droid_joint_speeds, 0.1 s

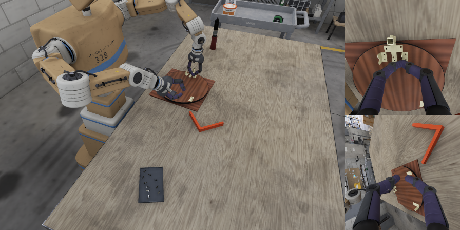R joints 104 34 -105 107 -29 -10 -79, 511 -48 166, 46 64 -61, -30 -54 -79, 10, tips 0 -14 146, 0 13 146. L joints 110 21 -127 74 -65 25 -43, 477 278 44, -4 0 -100, 100 -9 -4, 0, tips 0 3 145, 0 -3 145. Torso joints 400. Base. Camera 760 -808 824, -25 65 -71, 93 37 1

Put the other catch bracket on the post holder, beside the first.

[0.00, 0.00, 0.00, 0.00, 0.00, 0.00, 0.00, 0.92, 0.000, 0.000, 0.000, 0.000, 0.000, 0.000, -0.02, -0.01, 0.00, -0.01, 0.01, 0.00, 0.00, 1.00, 0.000, 0.000, 0.000, 0.000, 0.000, 0.000, 0.000, 0.000, 0.000, 0.00]
